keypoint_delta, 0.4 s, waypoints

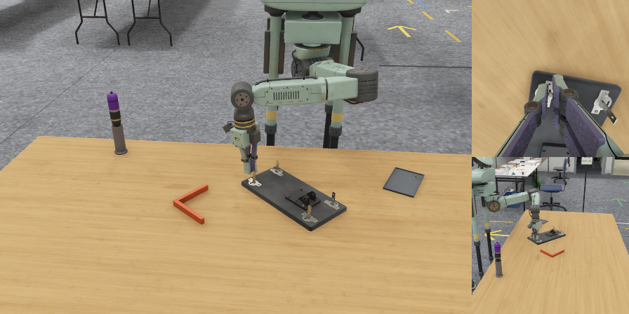R 34 730 1208, 8 100 -3, 65 -3 76, 5. Base. Camera 788, 0 50 87, 100 1 0

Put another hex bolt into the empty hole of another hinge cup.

R501504499503500504497500496 B500500500
